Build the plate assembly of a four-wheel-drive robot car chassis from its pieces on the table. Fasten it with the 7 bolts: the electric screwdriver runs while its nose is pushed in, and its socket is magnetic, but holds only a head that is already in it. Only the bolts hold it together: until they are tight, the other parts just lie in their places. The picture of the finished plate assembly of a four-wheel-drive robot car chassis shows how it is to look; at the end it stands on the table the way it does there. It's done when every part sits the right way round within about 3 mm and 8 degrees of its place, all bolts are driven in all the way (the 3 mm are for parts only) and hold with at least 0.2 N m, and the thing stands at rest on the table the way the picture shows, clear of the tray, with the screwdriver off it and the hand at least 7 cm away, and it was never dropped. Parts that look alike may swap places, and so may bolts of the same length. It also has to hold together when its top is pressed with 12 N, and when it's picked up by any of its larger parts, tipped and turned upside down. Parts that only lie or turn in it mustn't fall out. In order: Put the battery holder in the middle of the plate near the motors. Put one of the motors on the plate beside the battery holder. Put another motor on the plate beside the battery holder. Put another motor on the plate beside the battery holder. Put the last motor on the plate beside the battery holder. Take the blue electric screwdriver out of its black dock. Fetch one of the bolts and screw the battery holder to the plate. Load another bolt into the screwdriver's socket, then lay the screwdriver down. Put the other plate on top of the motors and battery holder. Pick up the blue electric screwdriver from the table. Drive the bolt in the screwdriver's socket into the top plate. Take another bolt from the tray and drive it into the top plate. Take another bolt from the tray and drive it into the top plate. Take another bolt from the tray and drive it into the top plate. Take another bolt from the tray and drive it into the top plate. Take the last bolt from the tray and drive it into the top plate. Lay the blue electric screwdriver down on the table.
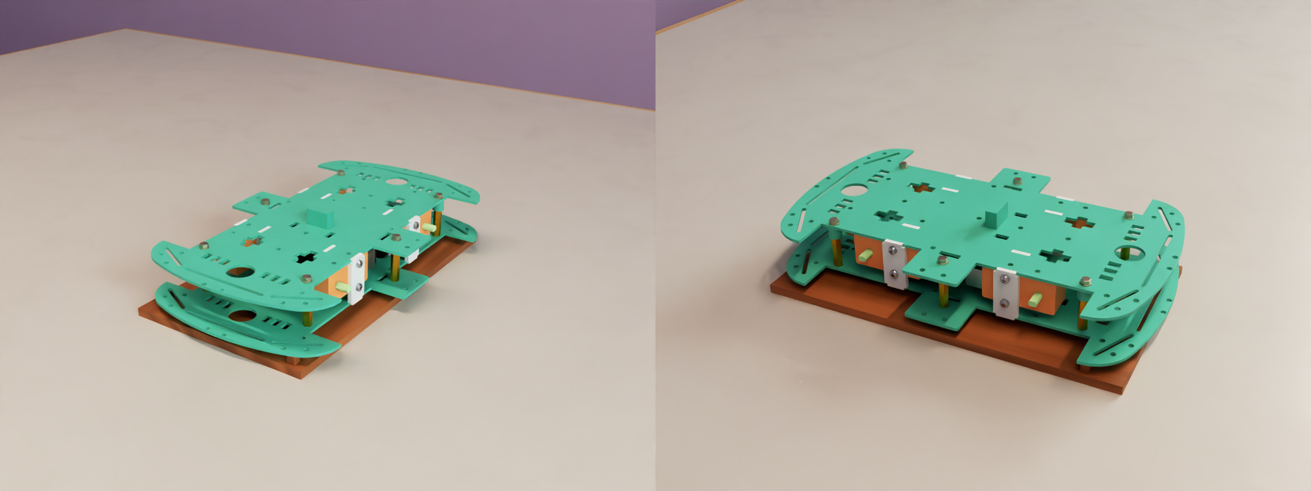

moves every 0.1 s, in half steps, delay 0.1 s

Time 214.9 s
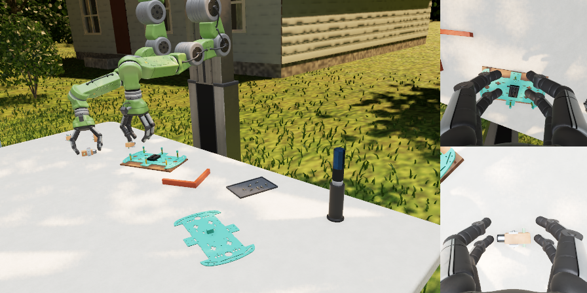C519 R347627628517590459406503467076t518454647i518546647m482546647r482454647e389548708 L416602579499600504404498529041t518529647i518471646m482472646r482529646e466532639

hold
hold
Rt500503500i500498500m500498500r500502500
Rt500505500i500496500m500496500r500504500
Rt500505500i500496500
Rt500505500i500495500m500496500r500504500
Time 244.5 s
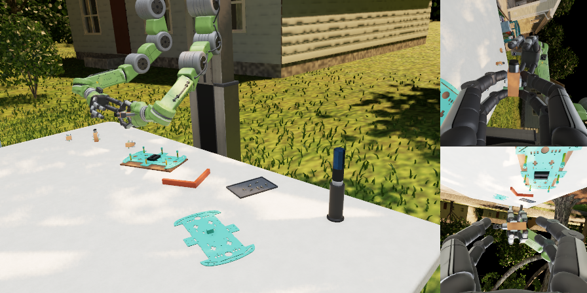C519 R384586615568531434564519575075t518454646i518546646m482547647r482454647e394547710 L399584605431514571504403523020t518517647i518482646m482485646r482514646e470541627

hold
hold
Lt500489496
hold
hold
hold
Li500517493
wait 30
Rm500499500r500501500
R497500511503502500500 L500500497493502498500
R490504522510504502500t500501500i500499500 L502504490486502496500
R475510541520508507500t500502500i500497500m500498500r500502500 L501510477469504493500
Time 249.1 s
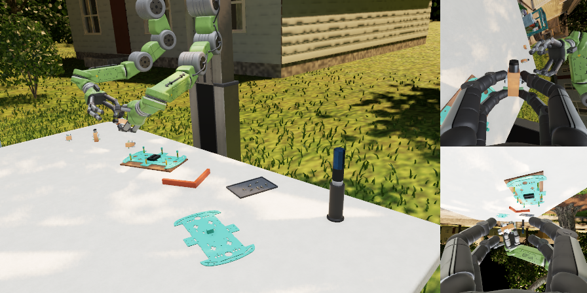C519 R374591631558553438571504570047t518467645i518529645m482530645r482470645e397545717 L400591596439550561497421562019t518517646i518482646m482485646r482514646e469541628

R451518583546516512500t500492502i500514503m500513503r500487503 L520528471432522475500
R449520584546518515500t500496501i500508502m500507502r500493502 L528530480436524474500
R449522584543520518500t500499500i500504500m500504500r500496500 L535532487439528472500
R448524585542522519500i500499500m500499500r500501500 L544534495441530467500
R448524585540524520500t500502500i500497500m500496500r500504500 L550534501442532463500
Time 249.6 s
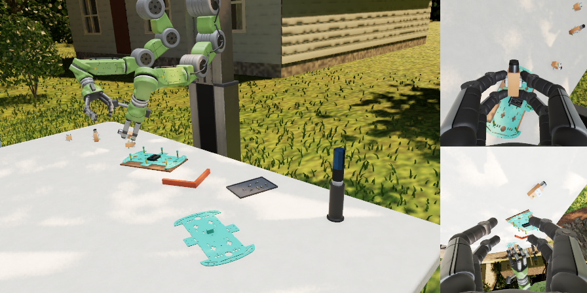C519 R360596653541580456582489556052t518466646i518534646m482534647r482467647e399542721 L406601588464588530502469595019t518517647i518482646m482485646r482514646e470545638

R446524584539526522500t500506500i500491499m500491499r500509499 L556536508445532461500m500514495e521534559
R449524584537526523500t500510498i500485497m500485497r500515497e514500512 L563536516450532457500
R451524583536526524500t500515496i500479494m500479494r500520494 L568540522454532455500r500486495
R452524578536526524500t500499501i500504501m500504501r500495501 L563538521460530458500
R454526577534524523500t500497502i500508503m500508503r500492503 L553544520466526463500
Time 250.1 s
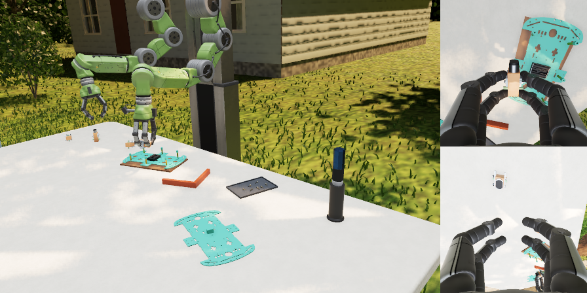C519 R346602675517596478594491532026t518476644i518519643m482518644r482481644e402542724 L422611589501599490526509596019t518517647i518482646m482485646r482514646e476552652

R462520562527520518500t500493502i500512503m500512503r500488503 L535544512477518475500i500516494
R474516545521514514500i500505501 L520544507489510485500
R485510525512508508500 L510538505r500485494
L506526503499500499500
R501500504 L504514504
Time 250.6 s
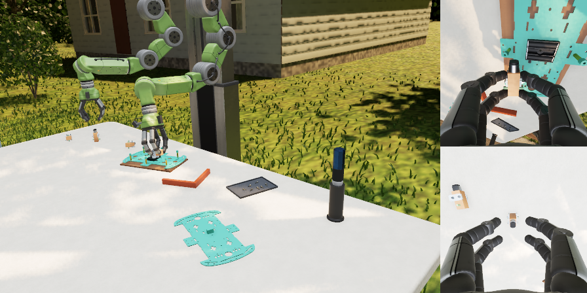C519 R337607689502600497599499516041t518471646i518528646m482528646r482471646e403544725 L431621591518594472542518589019t518517647i518482646m482485646r482514646e480556658

R503498503501500501500
hold
hold
hold
hold
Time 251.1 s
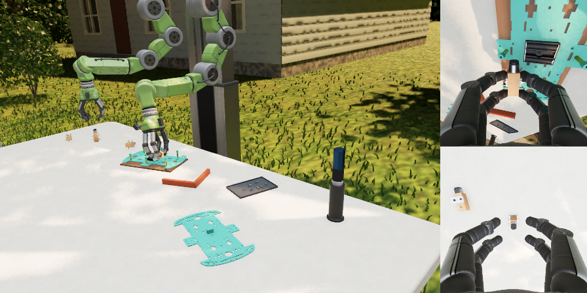C519 R337607690501600498599499516042t518471646i518529646m482529646r482471646e403544725 L431623591518594472542519589019t518517647i518482646m482485646r482514646e481556658

hold
hold
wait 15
L501500499
L503508497501502501500
L504512496503502503500
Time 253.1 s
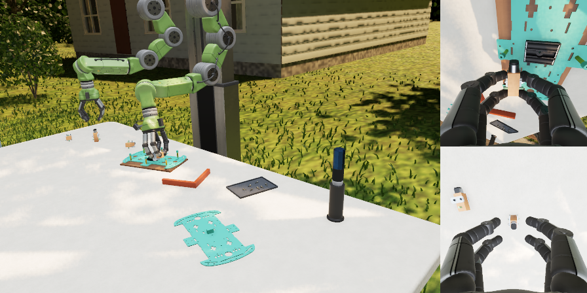C519 R337607690501600498599499516042t518471646i518529646m482529646r482471646e403544725 L431624591518594472542518589019t518517647i518482646m482485646r482514646e481556658

L504510499503500503500
L501504501
L501502501
L501502501
L501502501
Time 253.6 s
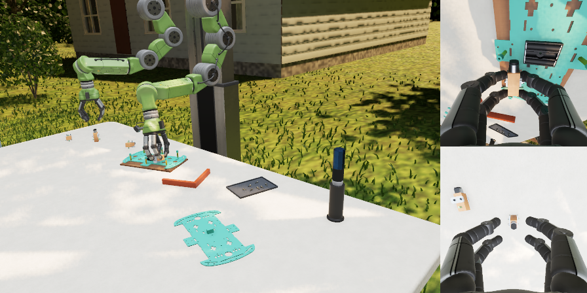C519 R337607690501600498599499516042t518471646i518529646m482529646r482471646e403544725 L431626591517595473542518589019t518517647i518482646m482485646r482514646e481557658

L503502503
L503502503
L503502503
L501502504
L503502506
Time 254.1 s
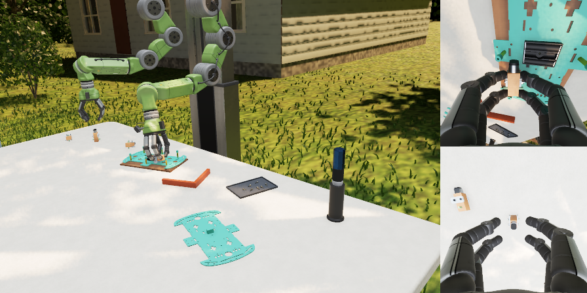C519 R337607690501600498599499516042t518471646i518529646m482529646r482471646e403544725 L431626591517595473542518589019t518517646i518482646m482485646r482514646e481557658

hold
L503502503503500500500
L501500501509500498500
L501500499515500492500
L499502496519500491500t500488495m500515494
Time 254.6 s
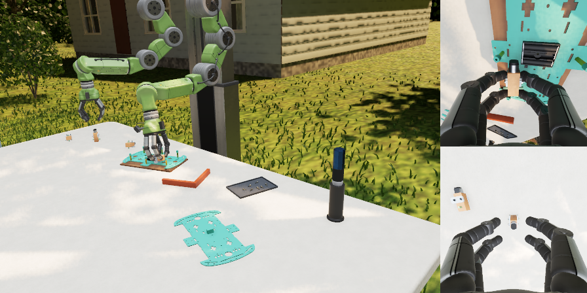C519 R337607690501600498599499516042t518471646i518529646m482529646r482471646e403544725 L432626592518596477542514589015t519515646i518484645m482487645r482512645e480557658

L496502493519498491500m500513495r500486495
L496502493517498492500i500514495r500487494
L496502493515500492500t500492497
L496500496510500496500m500514494
L497500500r500486494
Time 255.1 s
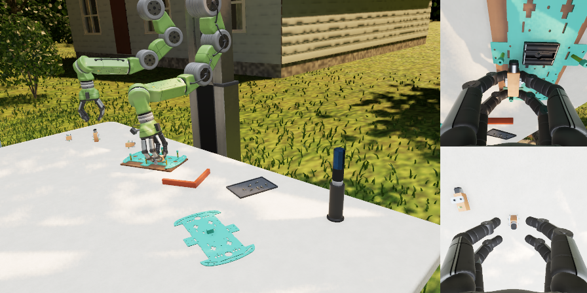C519 R337607690501600498599499516042t518471646i518529646m482529646r482471646e403544725 L431627590525596491542497591013t518514646i518485645m482488645r482511645e472555650

L499502501m500512494
L499502501
L500502503500496503500m500512495
L500502503501494507500
L501502501504494510500
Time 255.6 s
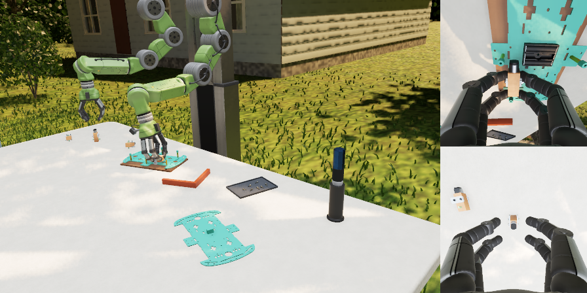C519 R337607690501600498599500516042t518471646i518529646m482529646r482471646e403544725 L431627591524597493541496591013t518514646i518485645m482488645r482511645e471554649

L503502500505496512500t500490496i500512496
L501502499505502512500
R501500501 L501502499502508511500
L501502499502510509500
L501502499503510506500
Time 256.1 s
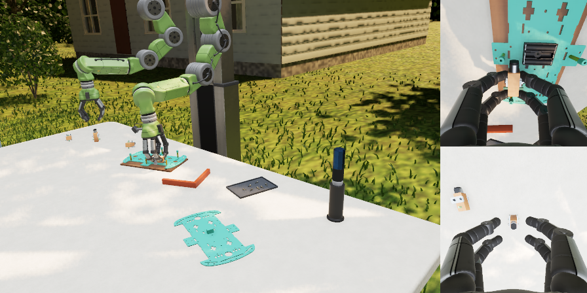C519 R337607690501600498599499516042t518471646i518529646m482529646r482471646e403544725 L431627590515599496543497590013t518514646i518485645m482488645r482511645e474555650

L500502500501504504500i500513495
L500502500500498503500
L501500501500492500500
L501500501500492500500
hold
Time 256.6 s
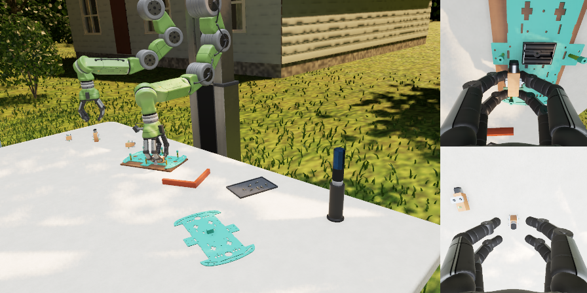C519 R337607690501600498599499516042t518471646i518529646m482529646r482471646e403544725 L431627590514599498542496591013t518514646i518485645m482488645r482511645e474555650

L501500501499500501500
hold
L500500500500502500500
hold
hold
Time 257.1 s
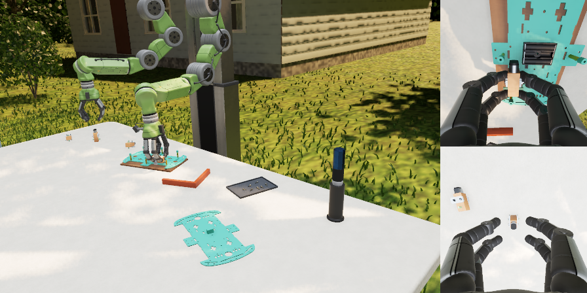C519 R337607690501600498599499516042t518471646i518529646m482529646r482471646e403544725 L431627590513599497543497590013t518514646i518485645m482488645r482511645e475555650

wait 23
Li499513495m499513495r499486494
Li499513495m499513495r499486494
Li499513495m499513495r499486494
Li499513495m499513495r499486494
Lt500491496i499512495m499512495r499487494
Lt500496499i500506498m500506498r500494498
Lt500501500i500500501m500500501r500500501
Li500499500m500499500r500501500
Lt500501500i500498500m500498500r500501500
Lt500501499r500501499
L501500501t500501500
hold
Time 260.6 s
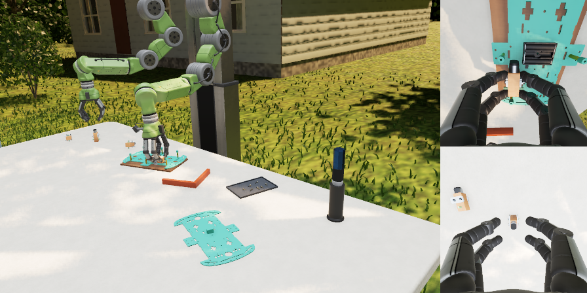C519 R337607690501600498599499516042t518471646i518529646m482529646r482471646e403544725 L431627590513599497543497590018t518517646i518483645m482486645r482513645e474555650

Lm500499500r500501500
Lt500502500i500499500m500496500r500503500
hold
Lt500501500m500496500
Lt500499500i500501500
Lt500503500i500497500m500493500r500507501
Li500496501m500491501r500509502
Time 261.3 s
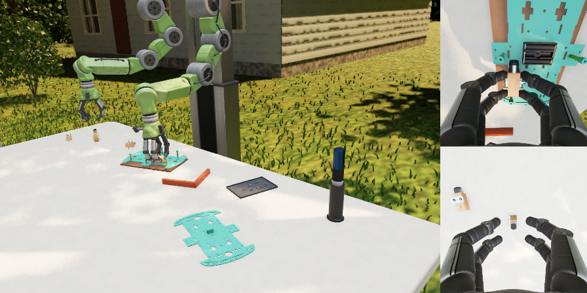C519 R337607690501600498599499516042t518471646i518529646m482529646r482471646e403544725 L431627590513599497542497590020t518518646i518482646m482483645r482516645e474555650

Lt500504501i500496501m500491502r500509502
Li500497501m500497501r500504501
Lt500507501i500493501m500495501r500506500
Lt500507500i500492500m500496500
hold
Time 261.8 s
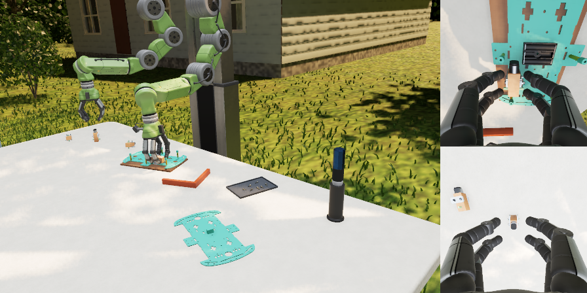C519 R337607690501600498599499516042t518471646i518529646m482529646r482471646e403544725 L431627590513599497543497590035t518526647i518475647m482473647r482527647e474555650

hold
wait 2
L503498500
L503496500
hold
L501494501
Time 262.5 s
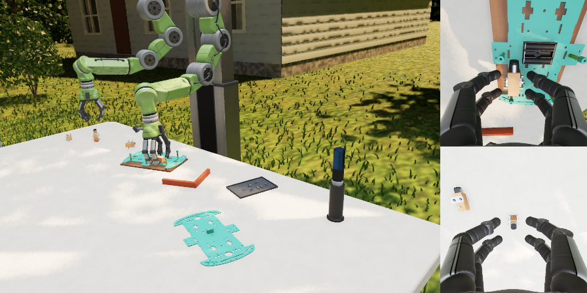C519 R337607690501600498599499516042t518471646i518529646m482529646r482471646e403544725 L431627590513599497543497590043t518530647i518470647m482470647r482530647e475555650

hold
hold
hold
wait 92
R501506501 L501494501
R503516503 L501486501
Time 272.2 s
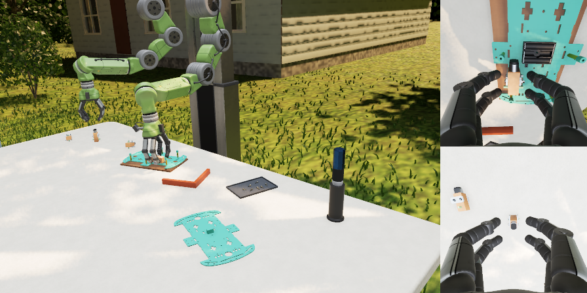C519 R337607690501600498599499516042t518471646i518529646m482529646r482471646e403544725 L431627590513599497543497590043t518530647i518470647m482470647r482530647e475555650

R503532503499502501500 L503470500
R501544501497502503500 L504456499
R501548501496502501500 L514446495500502500500
R501544501 L526442490500506500500
R501536501 L545448481503512503500
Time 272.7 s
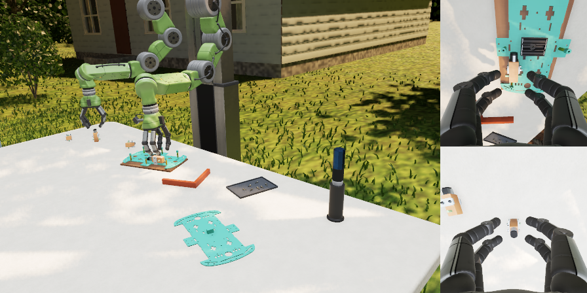C519 R337617690501600496599500515042t518471646i518529646m482529646r482471646e404547726 L433617590513599497543497590043t518530647i518470647m482470647r482530647e475553651

R501526501 L561458472504518504500
R501514499 L577470463504522504500
R503508500t500501500i500498500m500498500r500502500 L584476459503524503500
R503502500t500504500i500495500m500495500r500504500 L590478459503524503500
Rr500504500 L588478460503524503500t500499500i500501500m500501500
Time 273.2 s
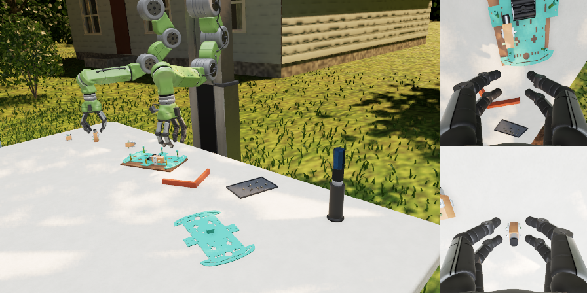C519 R337622690500600496599500515040t518472646i518528646m482528646r482472646e404549725 L451608581508600498559497581043t518530647i518470647m482470647r482530647e479551652

Rt500504500i500496500m500495500r500504500 L584476462503524503500
Rt500504500i500496500m500495500r500504500 L575476464503522503500
Rt500504500i500496500m500495500r500504500 L558480472503516503500e504504478
Rt500504500i500496500m500495500r500504500 L540486482501510501500
Rt500504500i500496500m500495500r500504500 L520492492
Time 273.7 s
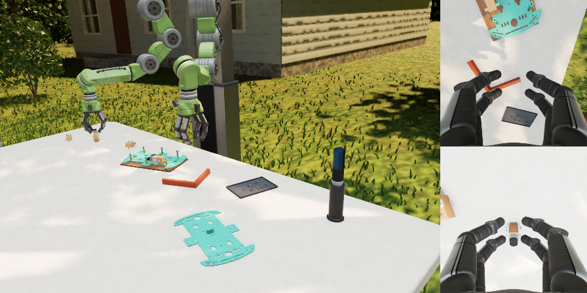C519 R337623690500600496599500515027t518478646i518521646m482520646r482478646e404549725 L469603573504600500572497569042t518529647i518471647m482471647r482530647e480550647

Rt500504500i500496500m500495500r500504500
Rt500504500i500496500m500495500r500504500
Rt500504500i500496500m500495500r500504500
Rt500504500i500496500m500495500r500504500
Rt500504500i500496500m500501500r500504500
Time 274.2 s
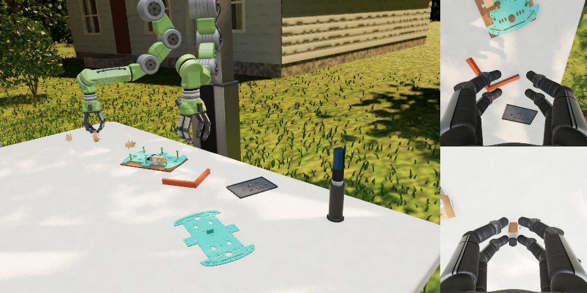C519 R337622690500600496599500515014t518485646i518515646m482513647r482483646e404550726 L471602572504600499573497568042t518529647i518471647m482471647r482530647e481551646

Rt500504500i500496500m500501499r500499500
Rt500504500i500495500m500500499r500499500
Rt500504500i500495500m500499500
Rt500504500i500495500m500501500 L501498501
Rt500504500i500495500
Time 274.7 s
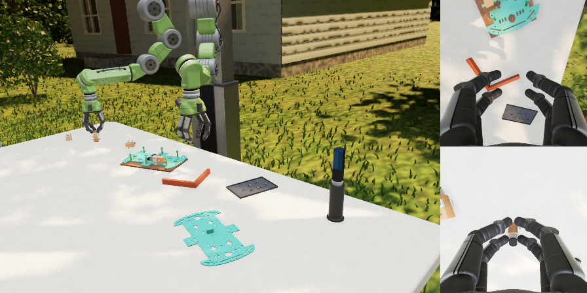C519 R337622690500600496599500515001t518491646i518509647m482514647r482483647e404550726 L471602572504600499573497568042t518529647i518471647m482471647r482530647e481551646

Rt500504500i500496500
Rt500503499i500495498m500493498r500507498
Rt500509496i500486493m500484495r500516495
Rt500511494i500482490m500481492r500519492
Rt500511494i500482490m500482492r500518492
Rt500512494i500481490m500481491r500519492
Rt500512494i500480490m500480491r500520491
Rt500513493i500479489m500478490r500521490
Rt500514492i500478487m500477489r500522489
hold
hold
Rt500514493i500478488
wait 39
R501492501 L494498505501502501500
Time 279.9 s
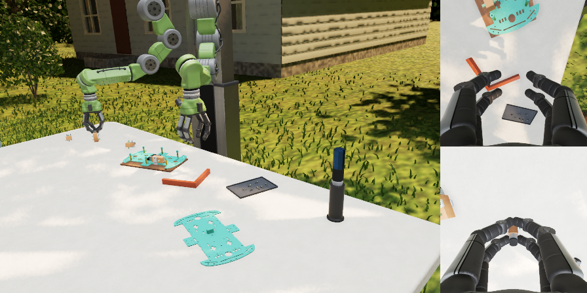C519 R337622690500600496599500515000t518495646i518505646m482512646r482486646e404550726 L471602572504600499573497568042t518529647i518471647m482471647r482530647e481551646

R500482500 L485498513505504506500
R503468494499500501500 L468494524511506512500
R508458485496498501500 L449488533515510516500
R517456465492494500500 L433486542519514521500
R525464442486492496500 L427488547521514527500
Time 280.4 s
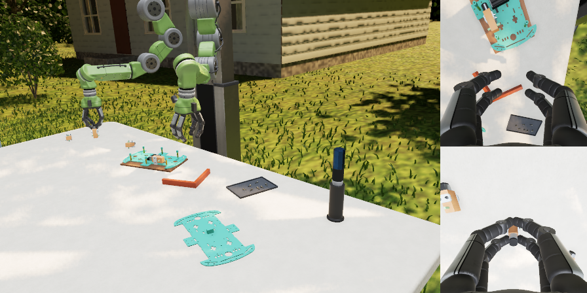C519 R338616687500600494599501516000t518495646i518505646m482512646r482486646e405548726 L462600577496600507577498564042t518529647i518471647m482471647r482530647e480549646

R532474425483490496500 L422488552523514528500
R535480414480488496500 L420486549523514528500
R543482410478486496500 L418486550524516529500
R550484412476486497500 L421486553523514531500
R555482415476486497500 L422486554523514531500
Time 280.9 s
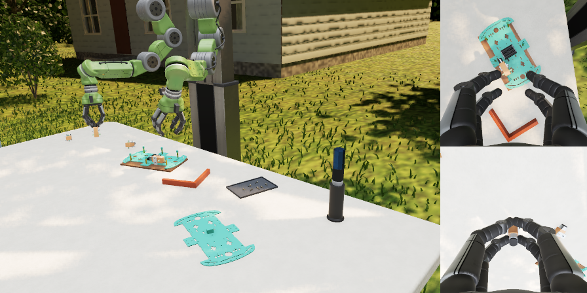C519 R347610666504598479597502525000t518495646i518505646m482512646r482486646e405547724 L441597590475593528584506553042t518529647i518471647m482471647r482530647e479543645

R558480418476486497500 L422488554521514532500e493502495
R562480422475486499500 L424488550520512531500
R569482427475486499500 L428486546518510529500
R575482434475486499500 L440486535514510525500
R581482440475486499500 L459492526510506517500
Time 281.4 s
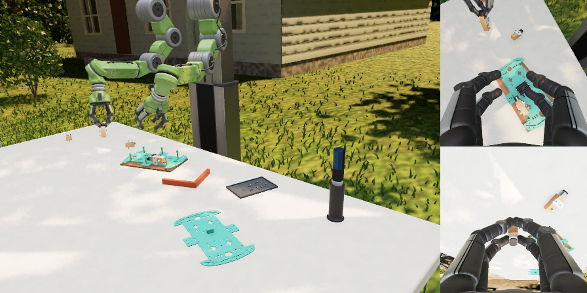C519 R363606645509591460593507536000t518495646i518505646m482512646r482486646e409548725 L421594603458578546586520546042t518529647i518471647m482471647r482530647e477543645

R585482445475488499500 L477494516507504510500
R589482446476488500500 L491496508
R591484452476488500500
R591486458474488502500
R591490463476490503500
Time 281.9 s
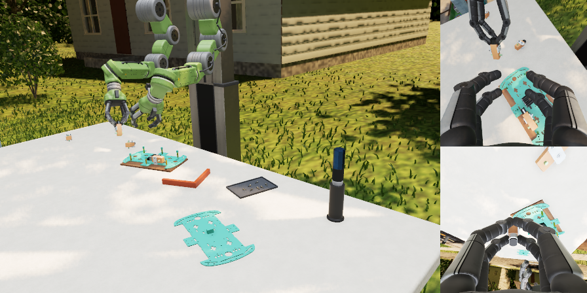C519 R385602631513582444589515544000t518495646i518505646m482512646r482486646e414550730 L417593606455574550586523545042t518529647i518471647m482471647r482530647e476543644

R588490469477490502500e510500529
R573492477482492501500
R550494484486494499500
R527496491492496500500
R511496498
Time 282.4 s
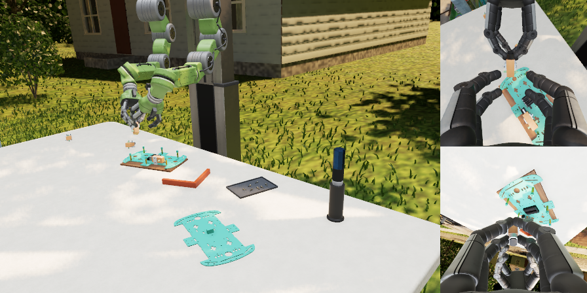C519 R403600623516573433585523547000t518495646i518505646m482511646r482487646e416551737 L417593605454574550586523545042t518529647i518471647m482471647r482530647e476543644

hold
hold
hold
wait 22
L497502506
L491506511
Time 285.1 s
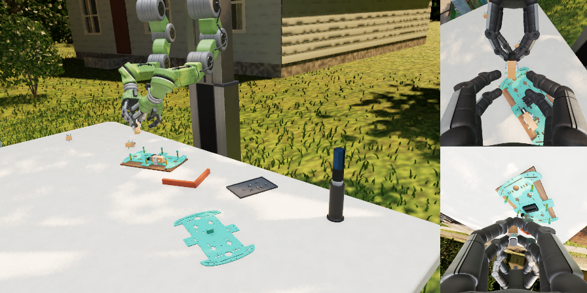C519 R404600623517572433585524547000t518495646i518505646m482511646r482487646e416551737 L417593605454574550586523545042t518529647i518471647m482471647r482530647e476543644

L485514519
L476522527
L475524529499500499500
L479520524
L487512515
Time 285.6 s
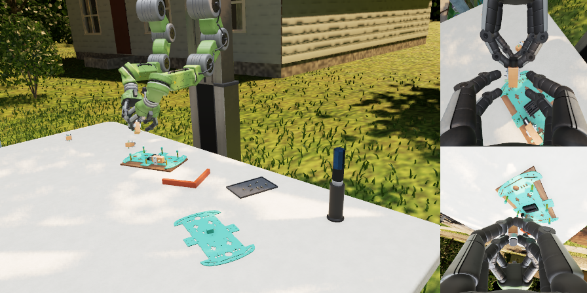C519 R404600623517572433585524547000t518495646i518505646m482511646r482487646e416551737 L411598611455574550587522544042t518529647i518471647m482471647r482530647e476545646

hold
hold
hold
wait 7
L500500503
L497502506
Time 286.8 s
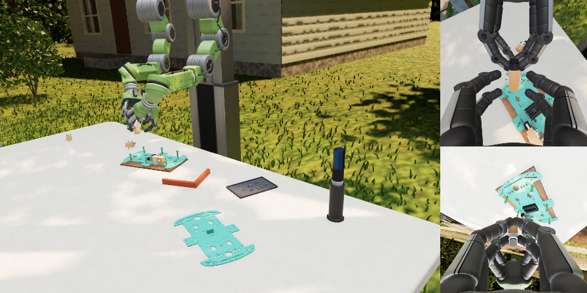C519 R404600623517572433585524547000t518495646i518505646m482511646r482487646e416551737 L410599612455574550587523545042t518529647i518471647m482471647r482530647e475546647

L495506507
L494512508501500501500
L495512510
L495508510
L497504506
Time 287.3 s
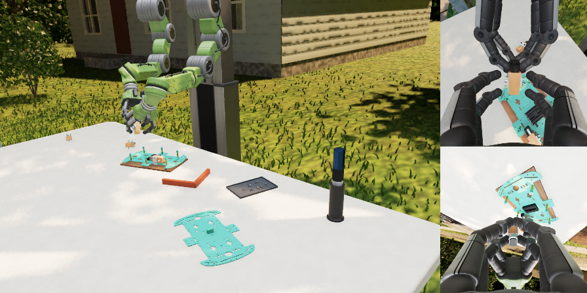C519 R404600623517572433585524547000t518495646i518505646m482511646r482487646e416551737 L409601613455574550586523545042t518529647i518471647m482471647r482530647e475547647

hold
L500500503
hold
Lt500495500i500505500m500505500r500495500
hold
Lt500495500i500505500m500505500r500495500
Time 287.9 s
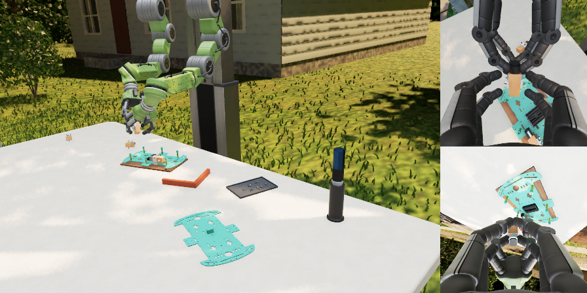C519 R404600623517572433585524547000t518495646i518505646m482511646r482487646e416551737 L408602614455574550586523545037t518526647i518473647m482474647r482527647e475547647

Lt500495500i500505500m500505500r500495500
Lt500495500i500505500m500505500r500495500
Lt500495500i500505500m500505500r500495500
Lt500497500i500505500m500505500r500494500
L501498501t500500499i500505500m500505500r500494500
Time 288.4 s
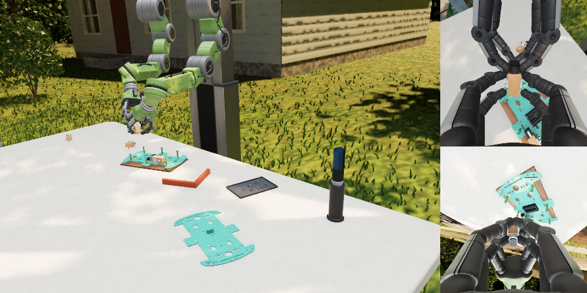C519 R404600623517572433585524547000t518495646i518505646m482511646r482486646e416551737 L408602614455574550586523545023t518519647i518481647m482480647r482521647e475547647

Li500501500m500505500r500494500
Li500499500m500506500r500494500
Rr500522490 Lm500506499r500498499
Lt500499500i500504499m500503499r500495498
Lt500494498i500511496m500509496r500489495
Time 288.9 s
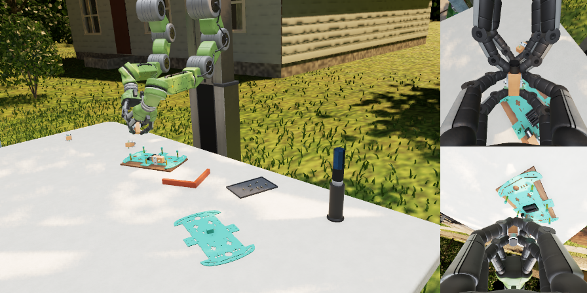C519 R404600623517572433585524547000t518495646i518505646m482511646r482487646e416551737 L408602613455574550586523545024t518520646i518481647m482485647r482517648e475547647

R501500501 Lt500490497i500516494m500515493r500482493
Lt500489496i500517493m500517492r500481492
Lm500516493
Li500516494
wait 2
Rt500513493i500479488m500479490r500521490
Rt500505496i500489493m500487494r500513494
Rt500491500i500507499m500502499r500499499
Rt500483501i500518501m500512501r500490501
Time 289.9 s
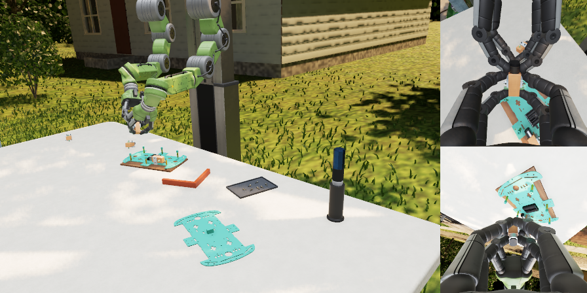C519 R404600623517572433585524547000t518494646i518505646m482512646r482486646e416551737 L408602613455574550586523545020t518519646i518483646m482486646r482516647e475547647

Rt500484502i500519502m500513501r500489501
Rt500490501m500513501r500489501
Rm500512501r500490501
Rm500510501r500491501
hold
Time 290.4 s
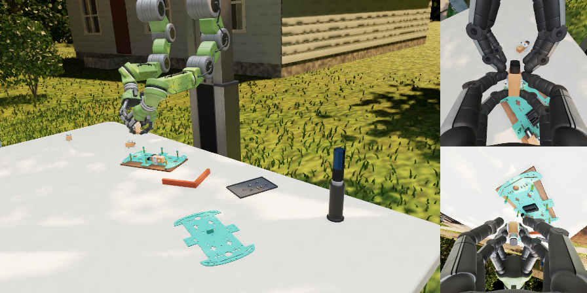C519 R404600623517572433585524547031t518476647i518524647m482522646r482478646e416551737 L408602613455574550586523545020t518519646i518483646m482486646r482516647e475547647

Rm500506502r500493502
Rm500499501r500494502
Rm500495500
Rr500495502
hold
